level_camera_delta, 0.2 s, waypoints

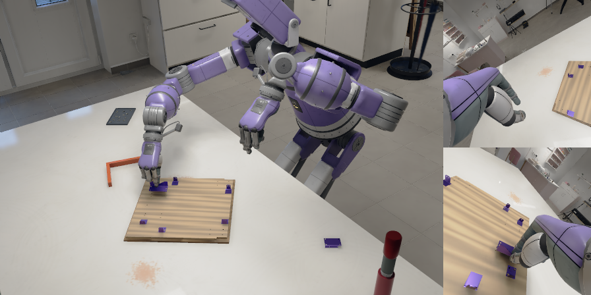R -272 924 1224, 1 100 -6, -22 -5 -97, 0, tips 15 41 124, 17 52 126, 6 44 66, -10 41 59. L 46 664 1016, 0 100 0, 68 0 73, 5, tips 15 -32 124, 15 -62 125, 7 -44 74, -10 -41 66. Base. Camera 983, -3 55 84, 100 6 0

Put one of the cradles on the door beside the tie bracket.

R500504500t501506498i500494498m500500500r500500500 L500500500500500500499t500501500i500500500m500500500r500500500 B500500500
